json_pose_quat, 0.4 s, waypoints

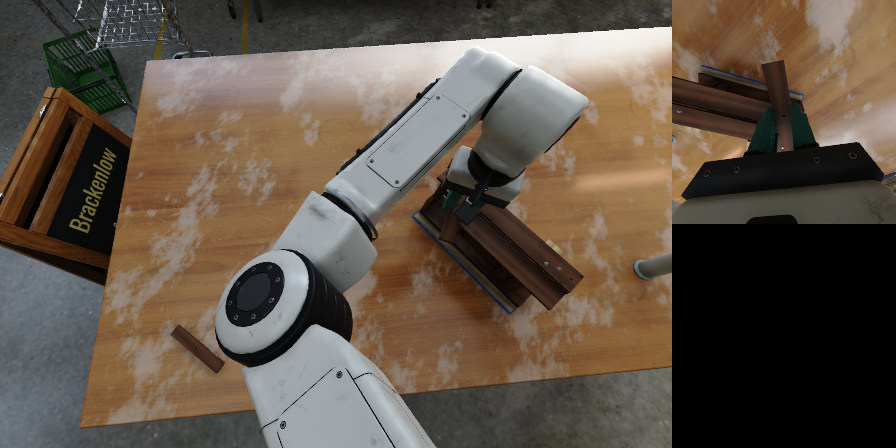R 787 93 214, -1 0 -100, 6 100 0, 23. Base. Head 20 68. Camera 496 215 707, 35 13 -93, 34 -94 0
{"arm": {"position": [0.787, 0.093, 0.214], "rotation": [0.006, -0.028, -1.000, 0.002], "gripper": 0.023}, "base": [0.000, 0.000, 0.000], "head": [0.349, 1.188]}

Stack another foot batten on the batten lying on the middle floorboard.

{"arm": {"position": [0.846, 0.056, 0.212], "rotation": [0.004, -0.228, -0.974, 0.002], "gripper": 0.000}}
